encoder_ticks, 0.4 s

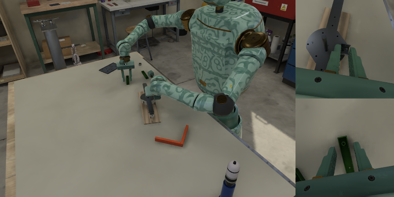R joints 75 70 -83 98 -112 74 -65, 484 -364 27, 8 24 -97, 94 -35 -1, 35. L joints 70 25 -73 94 -104 74 -72, 450 -40 86, -23 -68 -70, -95 31 1, 17. Torso joints 255. Base. Camera 910 883 779, -34 -75 -57, -89 44 -5
2897,2839,1107,3162,776,2893,1313,35,2843,2332,1213,3114,865,2887,1223,17,255,0,0,2048

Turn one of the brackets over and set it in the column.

2897,2839,1107,3162,776,2893,1313,35,2843,2330,1208,3111,861,2885,1215,0,255,0,0,2048
